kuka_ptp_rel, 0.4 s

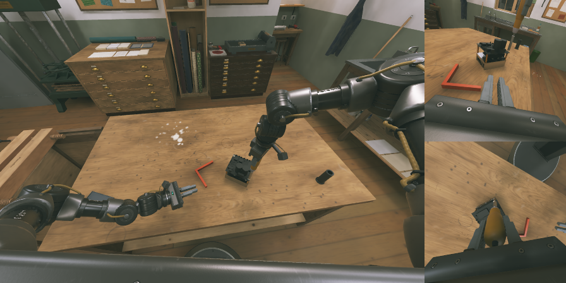R joints 103 24 -119 109 -63 4 125, 492 -182 273, 1 1 -100, -75 66 0, 34. L joints 41 46 -110 103 30 4 -137, 411 101 134, 45 -85 -26, -88 -47 -1, 11. Torso joints 870. Base. Camera 129 3 803, 66 2 -75, 3 -100 0

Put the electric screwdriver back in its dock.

R: PTP_REL {A1 3.04, A2 0.59, A3 1.42, A4 1.21, A5 -1.73, A6 2.91, A7 0.70}
R: GRIP(0.0)
L: PTP_REL {A1 -0.06, A2 -0.03, A3 0.00, A4 -0.11, A5 0.04, A6 0.08, A7 0.00}
